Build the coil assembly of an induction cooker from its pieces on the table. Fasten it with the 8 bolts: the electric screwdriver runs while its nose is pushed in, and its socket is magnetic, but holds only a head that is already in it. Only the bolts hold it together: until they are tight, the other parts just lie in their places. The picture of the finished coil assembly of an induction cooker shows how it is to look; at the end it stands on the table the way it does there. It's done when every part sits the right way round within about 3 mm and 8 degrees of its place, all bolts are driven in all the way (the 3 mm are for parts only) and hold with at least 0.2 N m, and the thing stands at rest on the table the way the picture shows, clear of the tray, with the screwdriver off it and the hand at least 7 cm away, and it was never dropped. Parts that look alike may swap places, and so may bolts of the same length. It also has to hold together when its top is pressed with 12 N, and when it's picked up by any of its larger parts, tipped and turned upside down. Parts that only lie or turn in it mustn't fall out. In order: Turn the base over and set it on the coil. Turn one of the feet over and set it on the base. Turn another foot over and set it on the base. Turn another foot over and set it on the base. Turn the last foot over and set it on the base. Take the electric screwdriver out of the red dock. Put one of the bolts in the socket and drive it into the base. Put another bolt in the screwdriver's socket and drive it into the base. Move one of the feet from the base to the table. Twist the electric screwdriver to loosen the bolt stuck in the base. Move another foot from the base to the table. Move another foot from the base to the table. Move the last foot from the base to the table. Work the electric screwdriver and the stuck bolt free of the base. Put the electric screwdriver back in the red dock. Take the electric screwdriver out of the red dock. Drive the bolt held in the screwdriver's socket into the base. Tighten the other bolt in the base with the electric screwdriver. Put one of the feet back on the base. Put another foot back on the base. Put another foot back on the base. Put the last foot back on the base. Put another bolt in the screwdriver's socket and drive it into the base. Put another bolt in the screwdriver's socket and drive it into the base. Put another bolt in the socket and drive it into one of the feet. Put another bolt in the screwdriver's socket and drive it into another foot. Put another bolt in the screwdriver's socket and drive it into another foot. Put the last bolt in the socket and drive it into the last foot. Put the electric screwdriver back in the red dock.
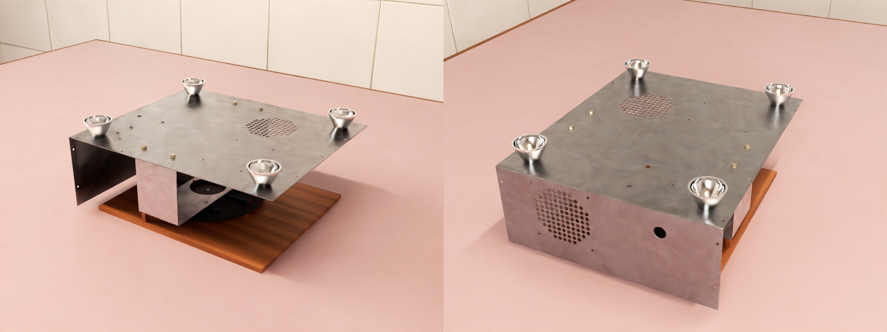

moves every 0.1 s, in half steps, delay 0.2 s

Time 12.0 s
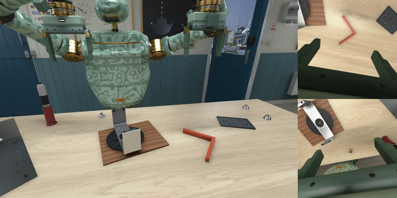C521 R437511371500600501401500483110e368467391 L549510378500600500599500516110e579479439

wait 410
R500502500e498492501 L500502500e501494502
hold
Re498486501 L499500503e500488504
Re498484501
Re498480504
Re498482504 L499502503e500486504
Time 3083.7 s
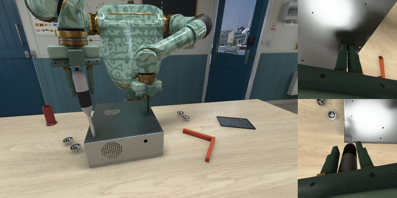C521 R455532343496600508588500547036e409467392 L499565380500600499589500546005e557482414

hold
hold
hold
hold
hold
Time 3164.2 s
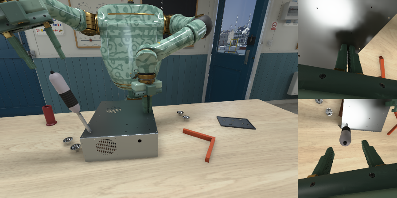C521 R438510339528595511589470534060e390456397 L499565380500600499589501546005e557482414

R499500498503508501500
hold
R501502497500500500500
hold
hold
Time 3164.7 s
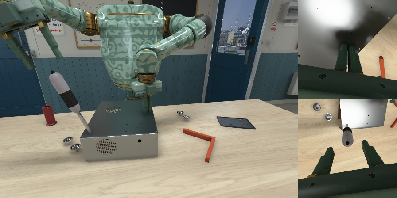C521 R437510339529595512591469526060e389457397 L499565380500600499589501546005e557482414

R502500499
hold
hold
hold
hold
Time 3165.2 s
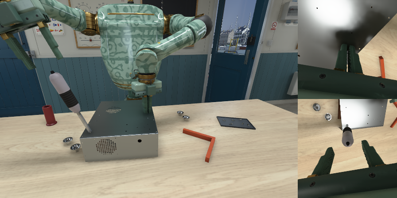C521 R437510339529595512591469527060e389457397 L499565380500600499589501546005e557482414

hold
hold
hold
hold
hold
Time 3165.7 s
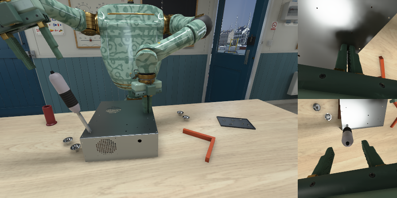C521 R437510339529595512591469527060e389457397 L499565380500600499589501546005e557482414

hold
hold
hold
hold
hold
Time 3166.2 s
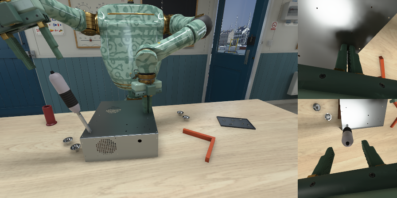C521 R437510339529595512591469527060e389457397 L499565380500600499589501546005e557482414

hold
hold
hold
hold
hold
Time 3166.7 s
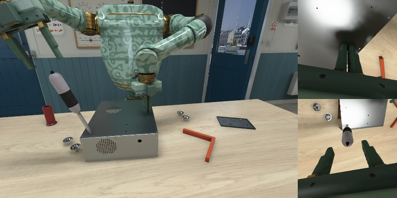C521 R437510339529595512591469527060e389457397 L499565380500600499589501546005e557482414

hold
hold
hold
hold
hold
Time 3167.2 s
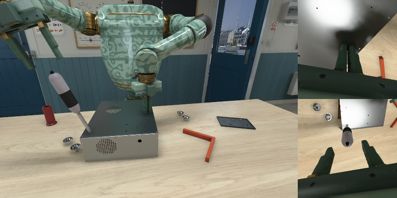C521 R437510339529595512591469527060e389457397 L499565380500600499589501546005e557482414

hold
hold
hold
hold
hold
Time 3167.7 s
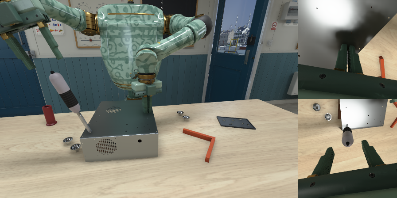C521 R437510339529595512591469527060e389457397 L499565380500600499589501546005e557482414

R501504497
R503514498
R507524500
R512530500
R513532502501500502500
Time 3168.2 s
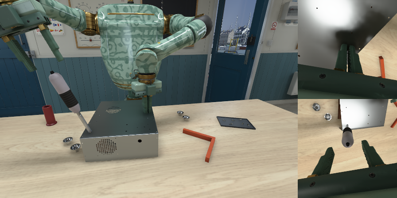C521 R438513339529595512591469526060e389458397 L499565380500600499589501546005e557482414

R514534503
R514536503
R511538503
R511538503
R509538504
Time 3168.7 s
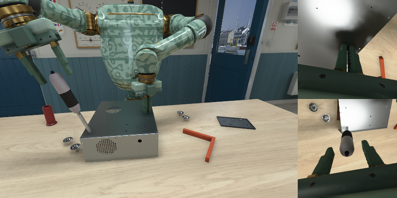C521 R441523340528595512592470526060e390463396 L499565380500600499589501546005e557482414

R509540504
R508534502
R509526499
R506514499
hold
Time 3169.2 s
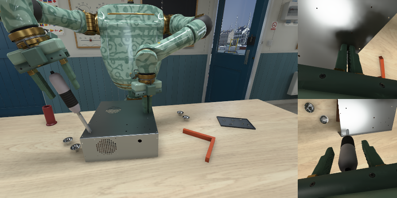C521 R444532342528595512592470526060e391468396 L499565380500600499589501546005e557482414

hold
hold
hold
hold
hold
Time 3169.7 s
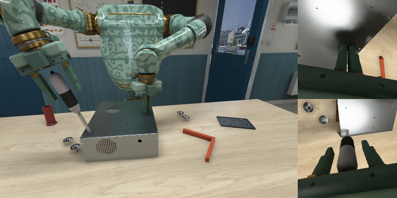C521 R444532342528595512592470526060e391468396 L499565380500600499589501546005e557482414

hold
hold
hold
hold
hold
